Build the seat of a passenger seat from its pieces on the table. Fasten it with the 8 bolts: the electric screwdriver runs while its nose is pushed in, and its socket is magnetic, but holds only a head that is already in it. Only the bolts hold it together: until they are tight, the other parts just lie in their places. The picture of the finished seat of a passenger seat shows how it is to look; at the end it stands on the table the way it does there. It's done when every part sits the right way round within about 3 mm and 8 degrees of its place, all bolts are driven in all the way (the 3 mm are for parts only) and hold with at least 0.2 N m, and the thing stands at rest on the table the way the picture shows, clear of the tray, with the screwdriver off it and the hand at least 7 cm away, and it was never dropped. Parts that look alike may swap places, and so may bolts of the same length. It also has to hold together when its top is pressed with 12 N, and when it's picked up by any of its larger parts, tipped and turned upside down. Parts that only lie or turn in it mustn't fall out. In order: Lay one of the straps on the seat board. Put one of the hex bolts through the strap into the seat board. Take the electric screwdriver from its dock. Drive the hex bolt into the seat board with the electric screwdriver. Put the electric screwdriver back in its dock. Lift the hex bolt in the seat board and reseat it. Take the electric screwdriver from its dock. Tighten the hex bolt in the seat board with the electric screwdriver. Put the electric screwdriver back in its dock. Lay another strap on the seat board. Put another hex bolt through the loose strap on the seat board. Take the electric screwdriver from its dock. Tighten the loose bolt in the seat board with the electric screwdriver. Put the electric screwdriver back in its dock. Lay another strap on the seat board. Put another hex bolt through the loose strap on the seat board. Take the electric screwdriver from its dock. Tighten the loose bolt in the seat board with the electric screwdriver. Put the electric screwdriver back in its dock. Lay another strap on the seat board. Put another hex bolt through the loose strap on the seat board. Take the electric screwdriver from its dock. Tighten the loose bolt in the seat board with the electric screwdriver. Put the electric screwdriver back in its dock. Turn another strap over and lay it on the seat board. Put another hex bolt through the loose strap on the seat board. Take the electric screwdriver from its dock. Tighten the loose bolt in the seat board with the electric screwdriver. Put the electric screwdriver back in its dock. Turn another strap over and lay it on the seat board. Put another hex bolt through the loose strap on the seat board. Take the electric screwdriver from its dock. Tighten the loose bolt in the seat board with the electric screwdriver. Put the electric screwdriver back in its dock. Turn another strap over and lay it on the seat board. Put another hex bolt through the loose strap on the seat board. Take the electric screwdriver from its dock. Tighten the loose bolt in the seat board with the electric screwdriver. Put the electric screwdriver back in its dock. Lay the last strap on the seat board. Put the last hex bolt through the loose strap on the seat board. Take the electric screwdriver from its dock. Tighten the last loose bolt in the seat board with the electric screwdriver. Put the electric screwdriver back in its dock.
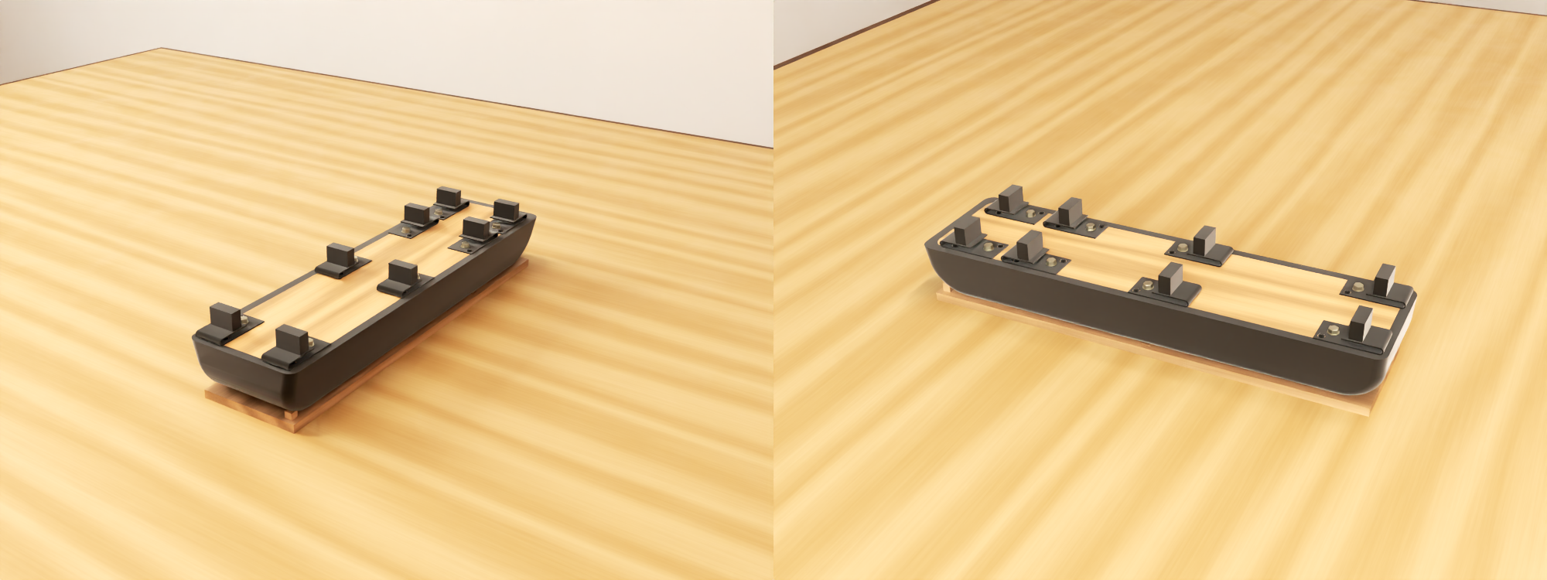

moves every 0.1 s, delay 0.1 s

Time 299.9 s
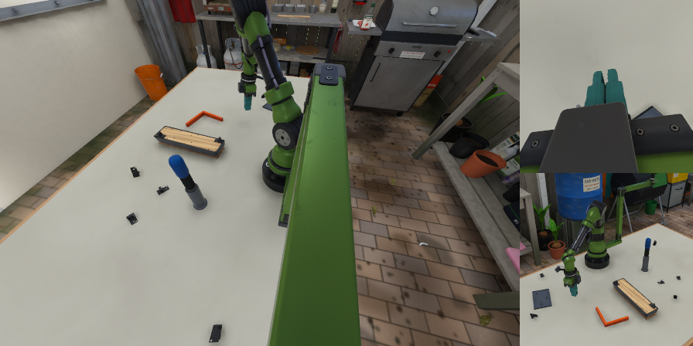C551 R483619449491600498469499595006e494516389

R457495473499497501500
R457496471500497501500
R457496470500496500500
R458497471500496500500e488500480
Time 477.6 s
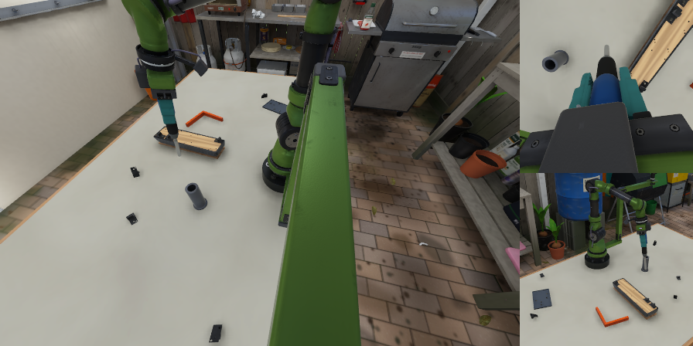C551 R440567351479598500463492592034e529501355

R513494460499500493500
R513494462499500494500
R512495464499500494500
R510497467499500494500
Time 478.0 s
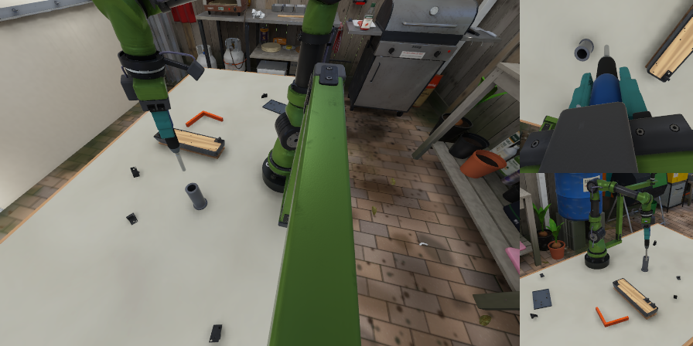C551 R444565335487599499462496593034e527501355

R508505475500500496500
R506514483500499497500
R503524491
R501530497
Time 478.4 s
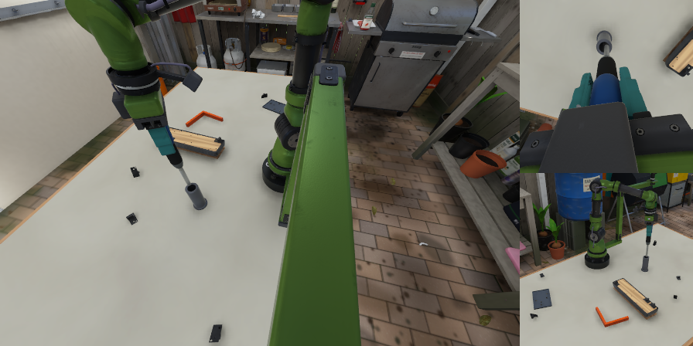C551 R448567324494600499462499592034e523501354

R501532499
R501532500
R500530500
R500525500
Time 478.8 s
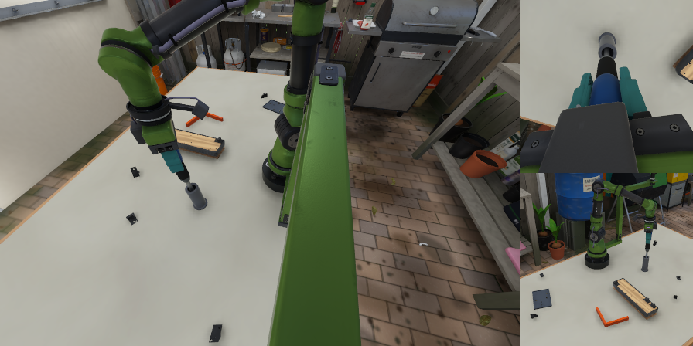C551 R448582323494600498461499592034e520501353

R500518501
R500512500
R500508501
R501507501
